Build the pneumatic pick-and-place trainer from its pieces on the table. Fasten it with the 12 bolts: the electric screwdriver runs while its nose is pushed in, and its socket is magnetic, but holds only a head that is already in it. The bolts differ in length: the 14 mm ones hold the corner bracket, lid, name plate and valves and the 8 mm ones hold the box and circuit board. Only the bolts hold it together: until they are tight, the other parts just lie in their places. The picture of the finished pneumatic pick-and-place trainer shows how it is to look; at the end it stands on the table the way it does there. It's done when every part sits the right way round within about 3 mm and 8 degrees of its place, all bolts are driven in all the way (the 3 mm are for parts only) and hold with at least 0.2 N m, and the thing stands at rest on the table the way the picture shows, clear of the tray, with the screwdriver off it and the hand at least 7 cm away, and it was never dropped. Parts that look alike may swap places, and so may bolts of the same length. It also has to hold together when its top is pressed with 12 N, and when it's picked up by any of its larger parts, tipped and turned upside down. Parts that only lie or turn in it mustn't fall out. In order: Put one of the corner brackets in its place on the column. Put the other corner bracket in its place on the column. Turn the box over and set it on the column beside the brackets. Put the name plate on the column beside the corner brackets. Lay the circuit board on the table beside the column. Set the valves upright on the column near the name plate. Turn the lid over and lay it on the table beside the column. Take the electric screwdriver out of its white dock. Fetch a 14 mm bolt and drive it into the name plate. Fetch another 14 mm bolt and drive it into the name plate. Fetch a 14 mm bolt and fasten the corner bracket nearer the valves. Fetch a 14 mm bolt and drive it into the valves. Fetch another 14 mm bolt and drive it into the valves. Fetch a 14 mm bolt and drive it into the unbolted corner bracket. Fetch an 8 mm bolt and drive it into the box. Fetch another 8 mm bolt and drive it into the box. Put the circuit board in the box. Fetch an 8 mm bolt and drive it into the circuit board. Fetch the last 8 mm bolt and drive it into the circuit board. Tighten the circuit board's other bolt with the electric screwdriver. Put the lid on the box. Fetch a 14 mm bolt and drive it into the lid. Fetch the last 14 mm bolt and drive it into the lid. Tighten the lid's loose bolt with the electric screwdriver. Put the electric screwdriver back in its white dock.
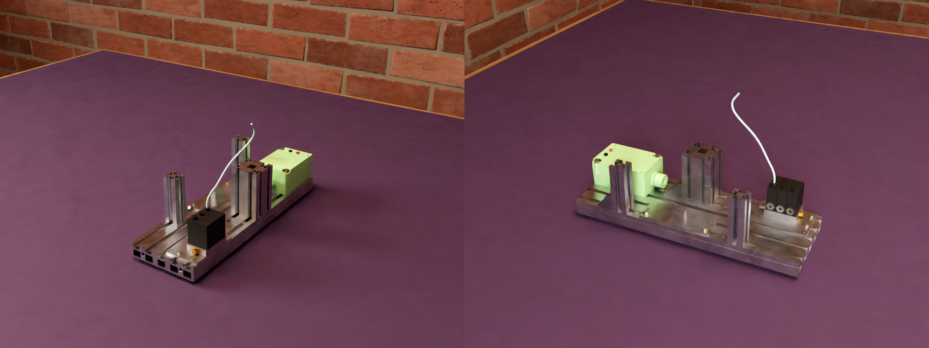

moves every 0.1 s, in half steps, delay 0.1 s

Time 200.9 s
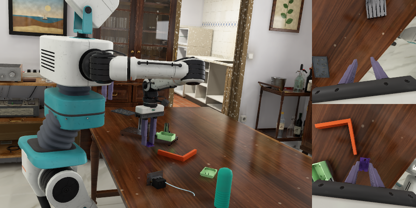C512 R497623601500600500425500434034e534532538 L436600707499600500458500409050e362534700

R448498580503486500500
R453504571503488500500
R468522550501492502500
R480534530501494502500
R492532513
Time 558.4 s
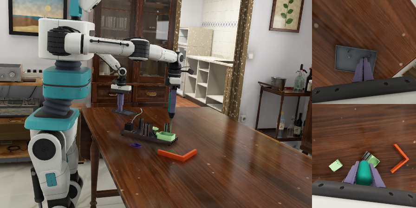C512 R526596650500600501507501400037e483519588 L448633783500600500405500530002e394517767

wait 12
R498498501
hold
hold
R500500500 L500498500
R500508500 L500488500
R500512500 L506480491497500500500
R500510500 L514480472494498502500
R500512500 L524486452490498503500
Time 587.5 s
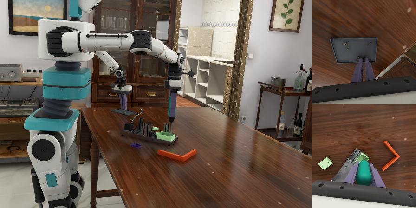C512 R526597634501600501507501400037e485511573 L455632791512596524411500546008e391516767

R498508501
R498508501 L498504501500500500503
L498504501500500500503
L498504501500500500503
L498504501500500500503
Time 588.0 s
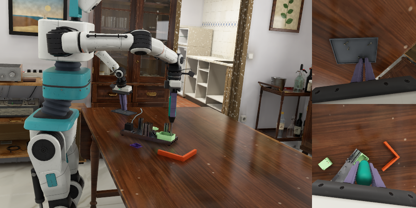C512 R526597634501600501507500400037e485511573 L455632791513596524411500546008e392517767

L498504501498500501503
L497504500498500501496
hold
hold
hold
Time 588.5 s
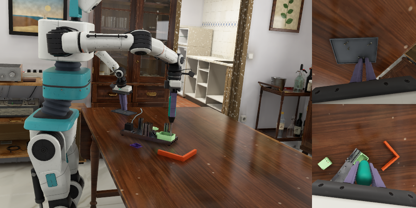C512 R526597633501600500507500400037e485511573 L455632791513596523412501547011e392517767

hold
hold
hold
L502504499500500500495
hold
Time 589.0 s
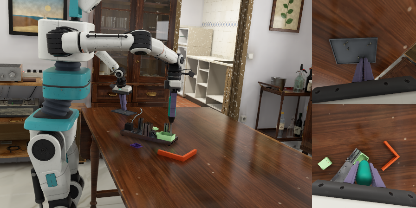C512 R525597634501600500507500400037e485511573 L454632792513596523412500547002e392517767

L500504500
hold
hold
hold
hold
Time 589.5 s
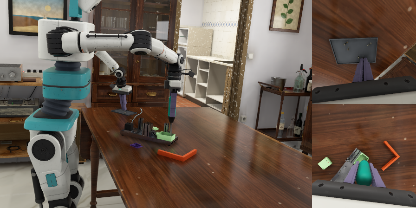C512 R525597634500600500507500400037e485511573 L454632791513596523412500547002e392517767

hold
hold
R500512503 L500508500
hold
hold
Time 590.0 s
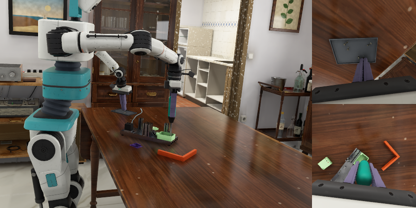C512 R525598633500600500507500400037e485511573 L454632791513596523412500547002e392517767

hold
hold
hold
hold
hold
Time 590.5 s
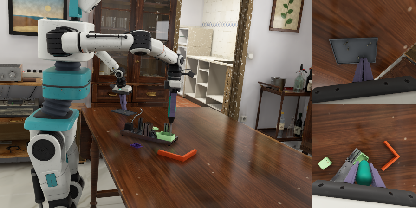C512 R525598633500600500507500400037e485511573 L454632791513596523412500547002e392517767

hold
hold
hold
hold
R501508504
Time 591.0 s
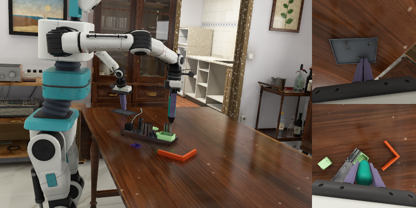C512 R525598634500600500507500400037e485511573 L454632791513596523412500547002e392517767

hold
R502508506
R502510506
hold
hold
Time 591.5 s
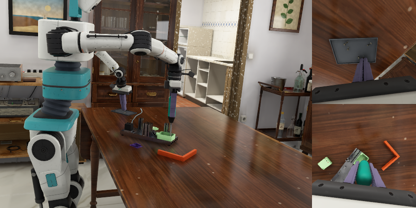C512 R525598634500600500507500400037e485511574 L454632791513596523412500547002e392517767

hold
hold
hold
hold
hold
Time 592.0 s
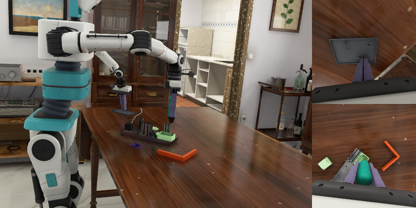C512 R525598634501600500507500400037e485511574 L454632791513596523412500547002e392517767

hold
hold
R498504501
R500496500
R500490500
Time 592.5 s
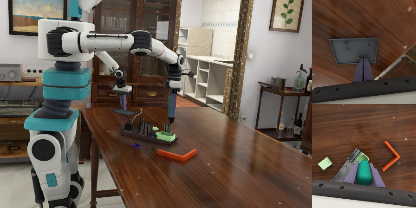C512 R525598634501600501508501400037e485512573 L454632791513596523412500547002e392517767

R500484500
hold
hold
hold
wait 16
R501502502
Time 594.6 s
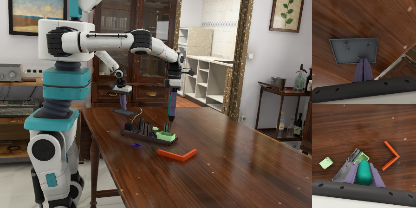C512 R525596634501600501508501400037e485510572 L454632791513596523412500547002e392517767

R501506502
R500508503
R500506503
R498506501
R500504500
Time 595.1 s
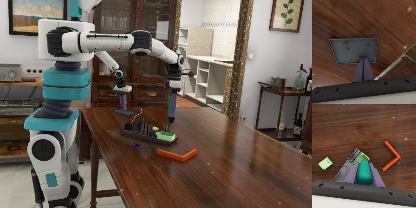C512 R526598634501600501508501400037e485511573 L454632791513596523412500547002e392517767

hold
R501504502
hold
hold
hold
hold
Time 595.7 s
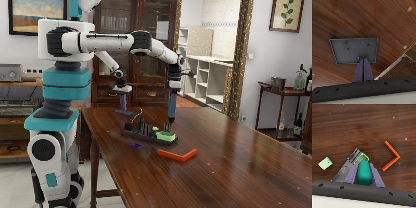C512 R525598634501600501508501400037e485512573 L454632791513596523412500547002e392517767

hold
R498506501 L497502500
R498510501 L495496496
L491498494
L491504494500498500515
L495508496500500500506
R497508500 L499504498498500501500
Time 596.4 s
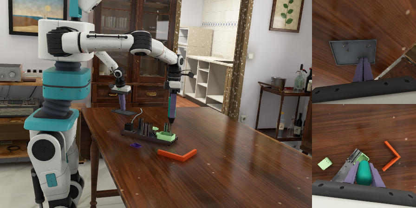C512 R525598634501600501507501400037e485512573 L453632791513596523411500546002e391516767

L496508498489500508500
R499506498 L494510499476500515500
R500506500 L495512496471500517500
L496512495472500516495
R501506502 L498510494481500512500
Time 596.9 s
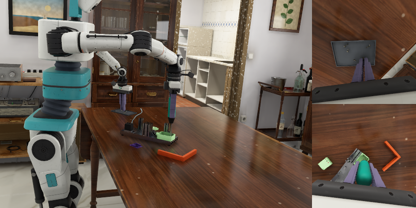C512 R525598634501600501508501400037e485512573 L452633790505600509411500546005e394518767

R501506502
hold
R500506503
hold
R498506504
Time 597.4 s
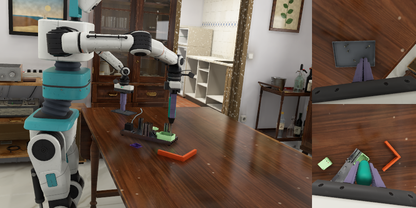C512 R525599634501600501508501400037e485512573 L452633790500600501411499546002e397520767

hold
R498506501
L502500496
R500508500 L504490492
L510482480496498501500
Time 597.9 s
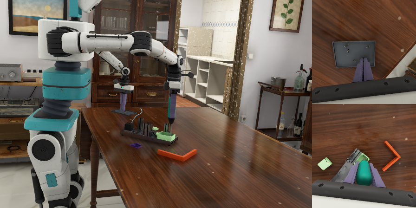C512 R525599634501600501508501400037e485512573 L452633789499600501411499546002e397520767

L518482461492496503500
L527486437488494504500
L535490418486494505500
L538488408484492505500
L541486406482492506500
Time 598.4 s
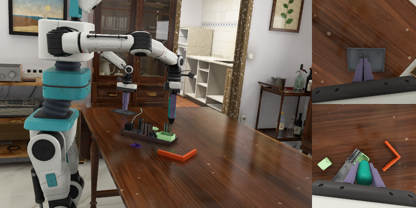C512 R525599634501600501508501400037e485512573 L459628773496600491409500542002e400521767

L540488404480492507500
L540490404482492506500
L540490404482492506500
L543488405482492506500
L541488406482492506500e542514493
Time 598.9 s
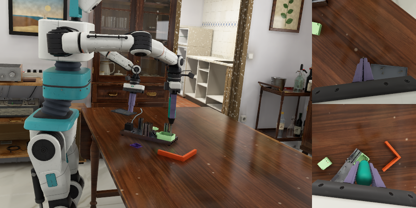C512 R526599634501600501508501400037e485512573 L469625750492597476407501536002e408525766

L542488403481492505500
L542486403481490505500
L540488404482490506500
L540488404484492505500
L540486404484492505500
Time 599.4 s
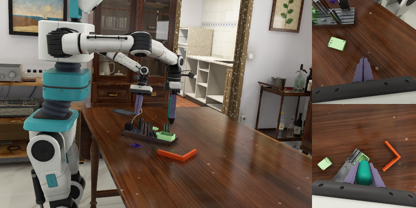C512 R525599634501600501508501400037e485513573 L480622723489591459404501527002e420530763

L542484403482492506500
L541486406482492506500
L539488415484492505500
L534488429487492502500
L525492451491494502500
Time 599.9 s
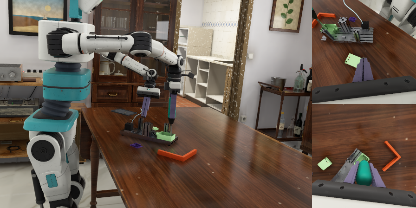C512 R526599634501600501508501400037e485513573 L491618697488582445402499520002e433536757

L514496469493498500500
L506498485
hold
hold
hold
